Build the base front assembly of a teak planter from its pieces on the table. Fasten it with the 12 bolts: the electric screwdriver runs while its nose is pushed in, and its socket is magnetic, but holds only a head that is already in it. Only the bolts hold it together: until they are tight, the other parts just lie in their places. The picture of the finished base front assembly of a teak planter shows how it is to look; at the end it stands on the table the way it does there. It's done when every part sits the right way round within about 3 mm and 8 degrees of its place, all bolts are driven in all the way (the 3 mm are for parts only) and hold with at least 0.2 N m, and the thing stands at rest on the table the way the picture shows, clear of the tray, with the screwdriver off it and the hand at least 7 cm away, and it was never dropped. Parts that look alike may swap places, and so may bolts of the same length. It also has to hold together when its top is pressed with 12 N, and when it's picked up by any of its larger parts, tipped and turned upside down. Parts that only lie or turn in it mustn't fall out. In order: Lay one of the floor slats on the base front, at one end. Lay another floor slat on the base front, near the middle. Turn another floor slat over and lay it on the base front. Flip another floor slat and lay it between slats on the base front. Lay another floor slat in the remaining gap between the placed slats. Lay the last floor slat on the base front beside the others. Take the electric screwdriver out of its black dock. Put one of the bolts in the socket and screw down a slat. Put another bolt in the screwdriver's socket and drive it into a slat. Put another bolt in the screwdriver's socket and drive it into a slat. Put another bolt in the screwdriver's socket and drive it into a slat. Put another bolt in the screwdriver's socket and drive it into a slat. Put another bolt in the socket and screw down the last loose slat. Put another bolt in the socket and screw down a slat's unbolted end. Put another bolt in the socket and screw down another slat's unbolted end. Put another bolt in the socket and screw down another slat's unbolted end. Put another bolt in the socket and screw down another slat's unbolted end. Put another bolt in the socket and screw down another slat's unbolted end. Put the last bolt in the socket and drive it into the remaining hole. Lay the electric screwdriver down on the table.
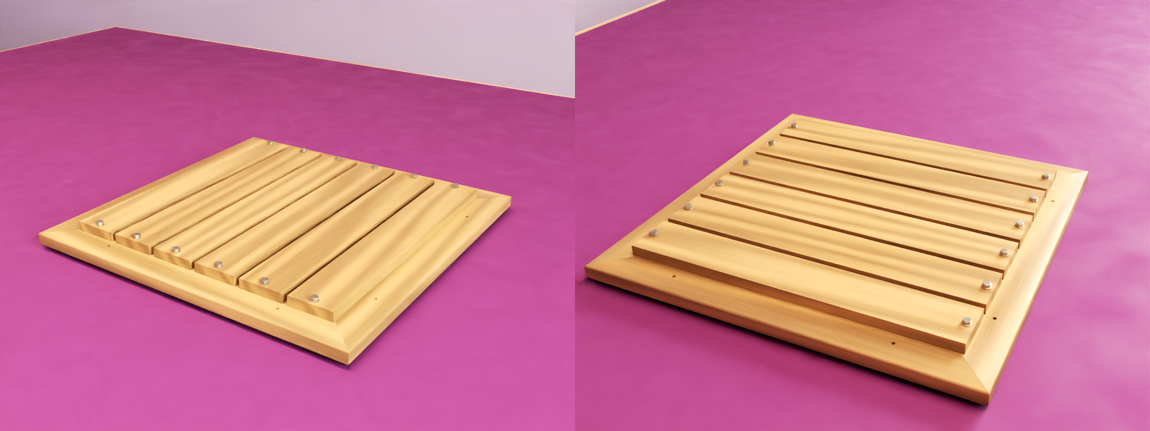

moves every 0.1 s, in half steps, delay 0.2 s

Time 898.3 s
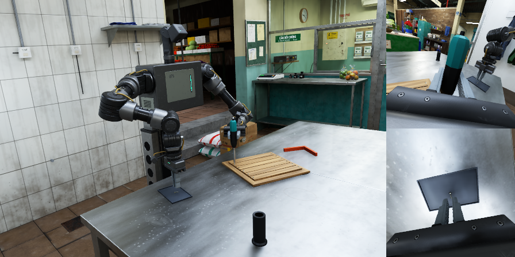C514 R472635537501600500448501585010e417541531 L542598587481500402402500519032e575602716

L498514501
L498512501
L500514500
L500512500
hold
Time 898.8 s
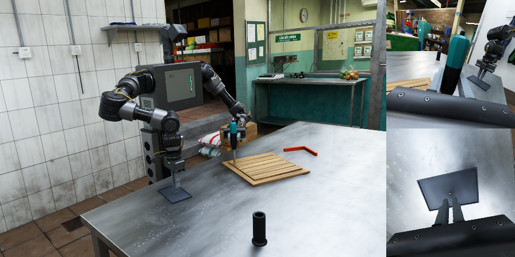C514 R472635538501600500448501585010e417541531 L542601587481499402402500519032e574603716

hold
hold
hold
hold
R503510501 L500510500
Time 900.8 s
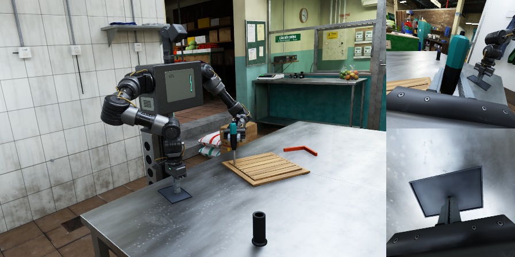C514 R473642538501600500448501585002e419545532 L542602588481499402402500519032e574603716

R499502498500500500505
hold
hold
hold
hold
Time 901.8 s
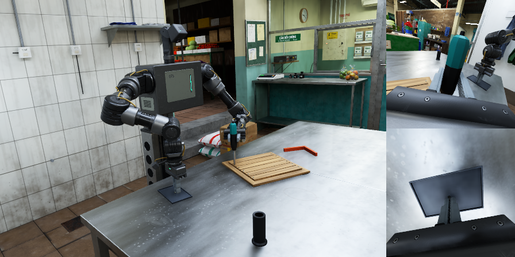C514 R473642538501600500448501585002e419545532 L542602588481499402402500519032e574603716

R500490500
R500472500
R506454500498496501500
R513448502496490499500 L500510500
R526462504492478496500e513474496
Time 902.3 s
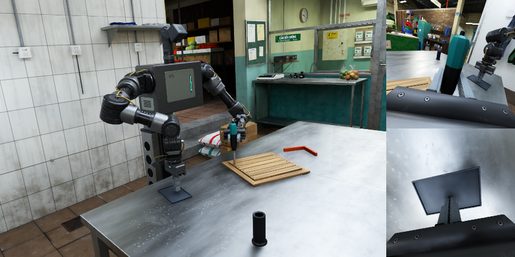C514 R473637538501600499447501585002e418542531 L542602587481499402402500519032e574603716

R540480507487468493500
R553494509482456491500
R560498511478448490500
R565500513476444489500 L500510500
R567498515476444489500
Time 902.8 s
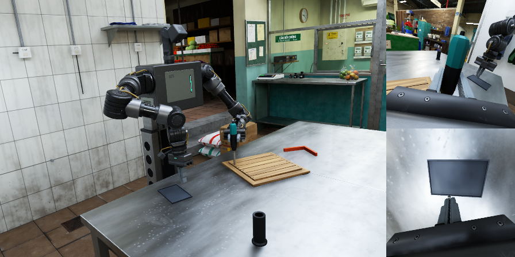C514 R483631540509599488424515563002e424539531 L542602587481499402402500519032e574604716

R569498514475444487500
R570498516475444487500
R570498516476442489500e522508504 L500512500
R570498518477442488500 Le492504502
R570498516477442486500
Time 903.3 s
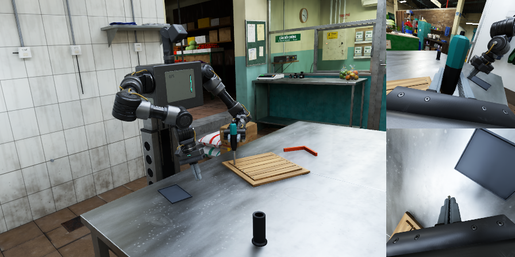C514 R501631544528593476406532514002e432542532 L542602587481499402402500519032e574603716

R567500515477444486500
R570494516475444487500e505512503
R569494519476444489500
R571494520475442487500
R569496521477442486500 L500512500
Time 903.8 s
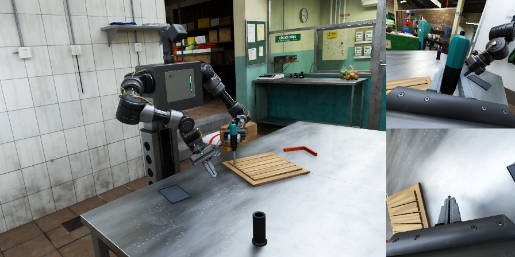C514 R518630548549584477417538460002e435546533 L542602587481499402402500519032e573604716

R569496521477442486500
R567498521477442488500
R569498521477442488500
R569496521477442486500e529502506
R568496523477442486500
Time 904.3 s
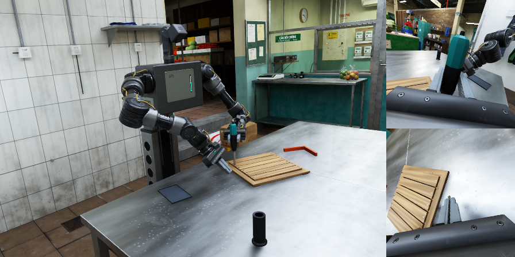C514 R536629554566574490453532418002e438550534 L542603588481499402402500519032e573604717

R565496522475442487500
R564498524476442489500
R564498524476442489500
R559498522478448490500
R550498518481454491500
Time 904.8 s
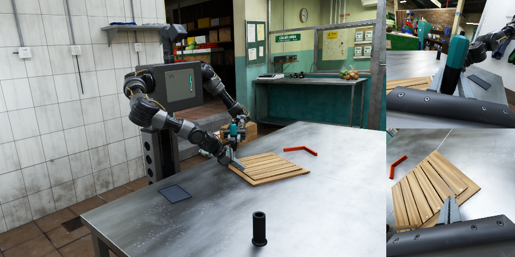C514 R553628560574566511503514401002e449550537 L542603587481499402402500519032e573604716

R538504515485462492500
R528512510489472493500
R517524507494484495500
R507534502497494499500
R500534500
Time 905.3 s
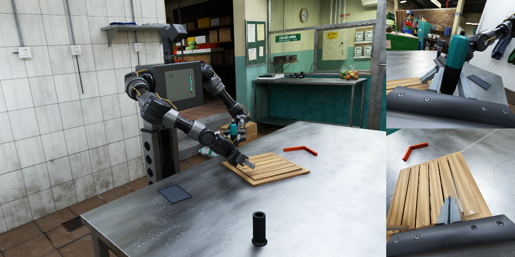C514 R562629564573564525532501405002e458550540 L542603588481499402402500519032e573604716

R500526500
R502514499
hold
hold
hold
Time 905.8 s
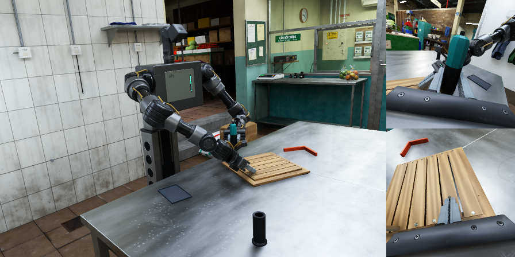C514 R563635564573564526533500406002e460554542 L542603588481499402402500519032e573604716

hold
hold
hold
L499512498
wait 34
L500506500
L500500500
L500494500
L500490500
L500484500
R498504501 L500476500
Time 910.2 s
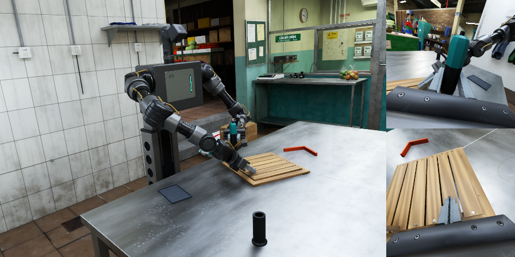C514 R563635564573563526533500406002e460554542 L542602587481499402402500519032e573604716

R498492501 L501472502
R498478501 L502470499
R494462508503500495500 L503456497
R488460521504500486500 L507442496
R479468540507500477500e456516486 L509428495
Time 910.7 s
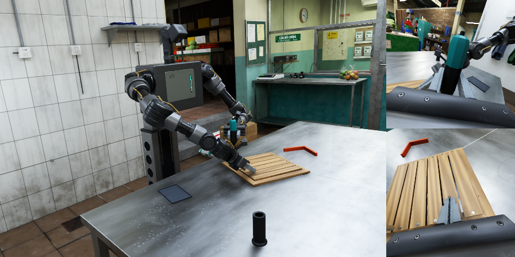C514 R562632564573564526533500406002e458552541 L542596587481500402402500519032e576602715

R472476557513500467500 L513422494
R463476570516500457500 L513430494
R455474579518500450500 L511442495
R456472574516500451500 L507466496
R461474564514500458500 L505486496
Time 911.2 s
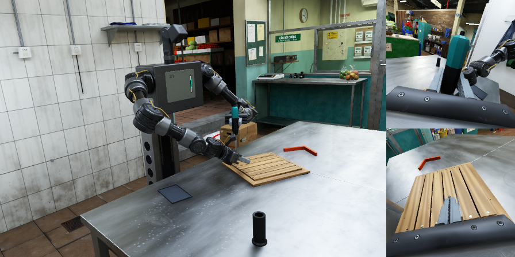C514 R556624577586540530533500406002e444563539 L545579586481500402402500519032e584595710

R473480548511500467500 L504506499
R481488535508500479500e487536519 L502516499
R489494518505500488500 L500514500
R496498508
R498500501499500498500
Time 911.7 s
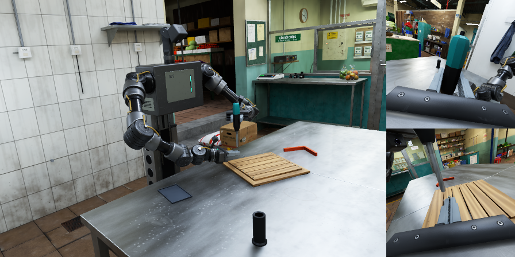C514 R548619590594511533533500406002e436576544 L546578585481500402402500519032e584594710

hold
L501498502
hold
hold
hold
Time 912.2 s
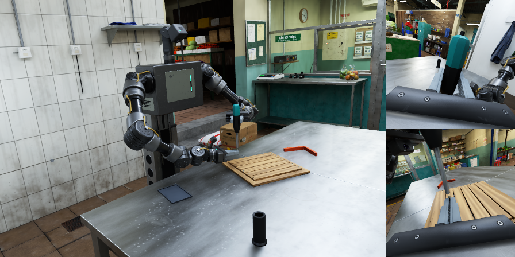C514 R548619590594510533533500406002e436576544 L546578585481500402402500519032e584594710

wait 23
L500500500
L499502498
L499506498
L500508500
L500508500
L500506500
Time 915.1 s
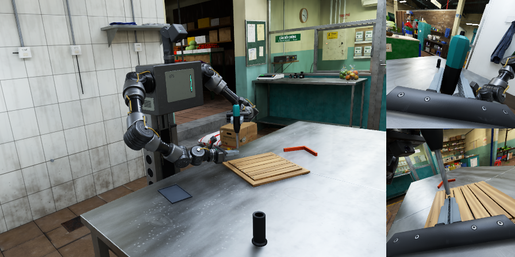C514 R548619590594510533533500406002e436576544 L546579585481500402402500519032e583595710

L498504501
hold
hold
hold
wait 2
L500500500
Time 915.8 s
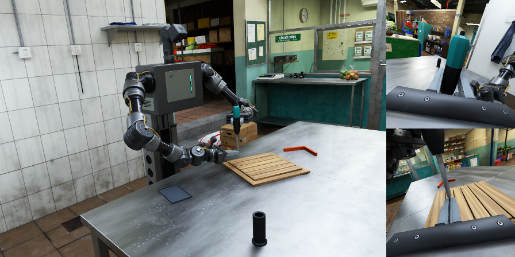C514 R548619590594510533533500406002e436576544 L546581585481500402402500519032e583595711

hold
hold
R501498502
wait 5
L499502503
L499506503
L500510500
L500512500
L498510501
L498510501
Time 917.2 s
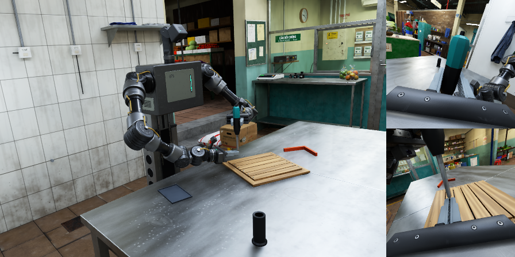C514 R548620590594511533533500406002e436576544 L546581585481500402402500519032e582596711

L500508500
hold
L501504502
L501500502
L501498502
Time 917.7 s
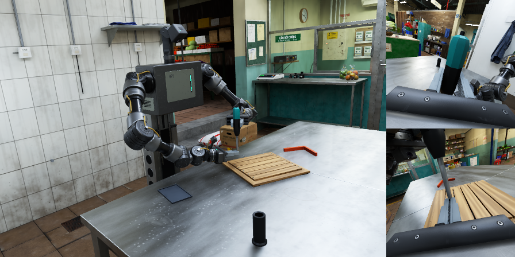C514 R548620590594512533533500406002e437575544 L546582585481499402402499519032e582597711

L500498500
L500498500
hold
hold
hold
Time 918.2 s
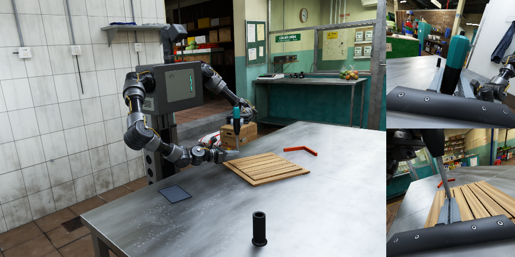C514 R548619590594511533533500406002e436576544 L546581585481500402402500519032e582596711

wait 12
L500504500
hold
L500506500
L500508500
L500508500
L500508500
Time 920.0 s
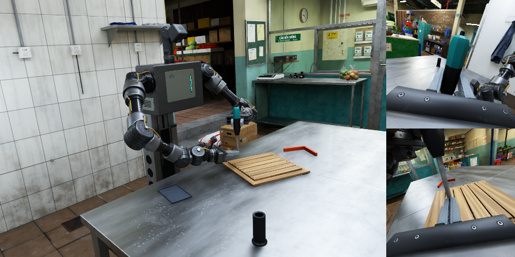C514 R548619590594511533533500406002e436576544 L546582585481500402402499519032e582596711

L500508500
L500506500
L500500500
L498498501
L500496500
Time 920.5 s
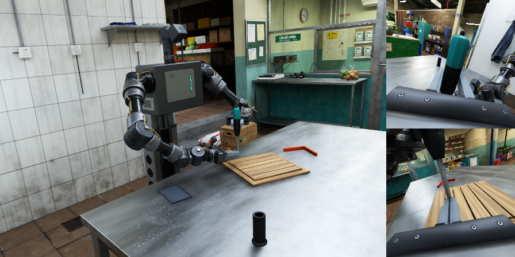C514 R548619590594511533533500406002e436576544 L546582585481500402402500519032e582596711

L499496498
L499496498
hold
hold
hold
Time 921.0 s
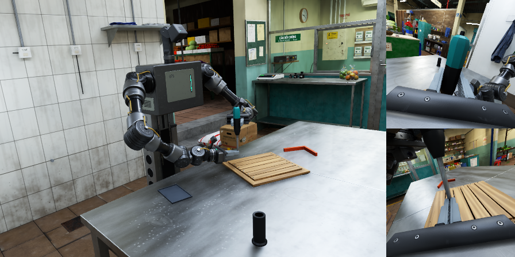C514 R548619590594510533533500406002e436576544 L546582585481500402402500519032e582596711

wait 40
R500500500500500500514
R500500500500500500508
hold
hold
R491498499 L499494503
R477496494 L499486503
R459498483501502502500 L497482503
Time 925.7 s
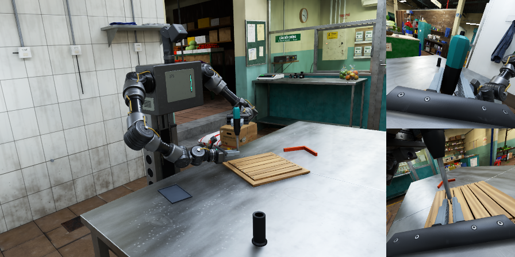C514 R548619590594510533533500406010e436576544 L546582585481500402402500519032e582596711

R444500467499506509500 L494488508
R439506445497512518500 L490502516
R445514425497522530500 L483518526
R453524408496530543500e457436469 L478530536498500501500
R454526397494534548500 L474542546
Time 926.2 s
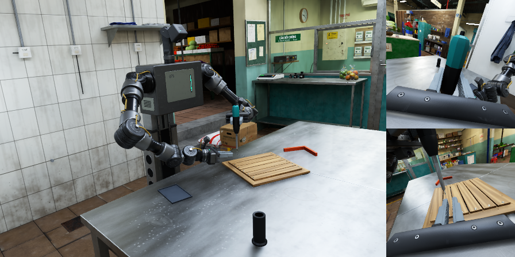C514 R538619584594516528529501404010e426572541 L545580586481500402402500519032e583596712

R454524399494534548500 L474546546
R455522407495532545500 L478548536
R460516424495526537500 L484542522
R470512442496518528500e505454488 L493536511e488506516
R481508464497512518500 L499524503
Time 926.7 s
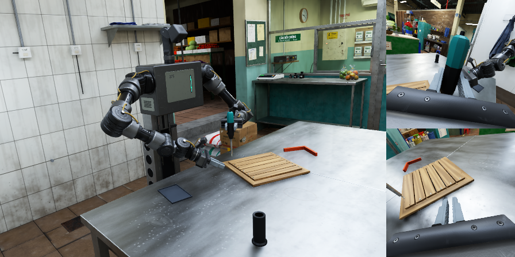C514 R525626557583555499498503400010e417553534 L539592597481499402402500519032e575603724

R493504485499506509500 L500512500
R497502497
hold
hold
hold
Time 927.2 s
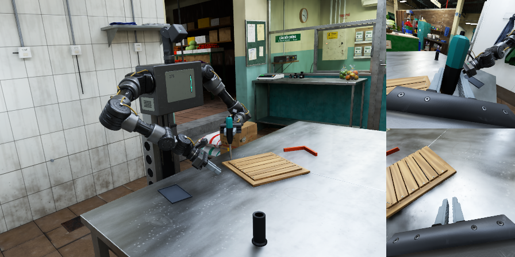C514 R521627551577564492490500401010e418549533 L538596598481499402402500519032e574603725

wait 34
L500500500
L499502498
L499502498
L498502501
L498504501
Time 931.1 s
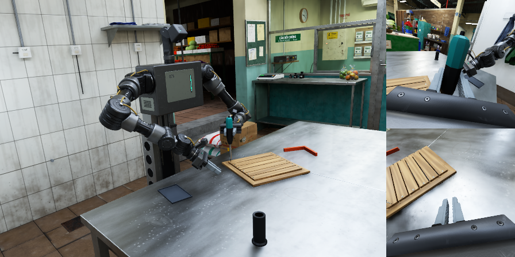C514 R521627551577564492490500401010e418549533 L538597597481499402402500519032e574603725

L500504500
L500504500
hold
hold
hold
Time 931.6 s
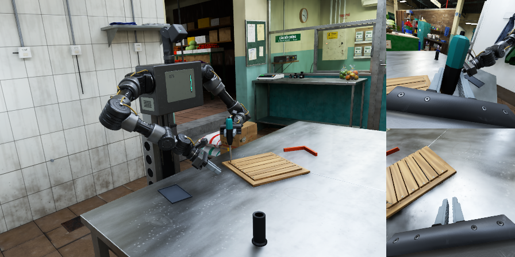C514 R521627551577564492490500401010e418549533 L538598597481500402402500519032e573603725

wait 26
L501502502
L501510502
L501518502
L498518501
L498514501
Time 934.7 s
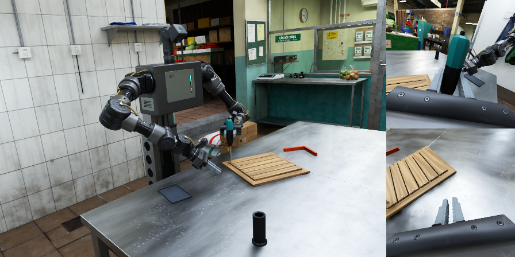C514 R521627551577564492490500401010e418549533 L538600598481499402402500519032e573604726

L500514500
L500512500
hold
hold
hold
